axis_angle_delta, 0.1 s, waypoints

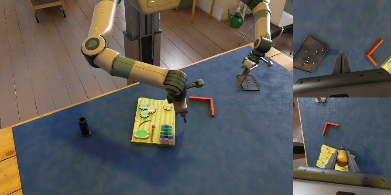R 648 -199 969, -20 36 -91, 86 -37 -34, 34. L 526 294 819, -2 -30 -95, 30 -91 28, 2. Base. Camera 1206 -673 1736, -64 34 -69, 47 88 0

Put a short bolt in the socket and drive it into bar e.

right position: -1.7 6.6 1.2; rotation: -0.84 0.50 0.22 0.9; gripper: 0.0
left position: -0.1 -6.6 0.4; rotation: -0.07 -0.68 -0.73 19.8; gripper: 0.0
base: 0.0 0.0 -0.1
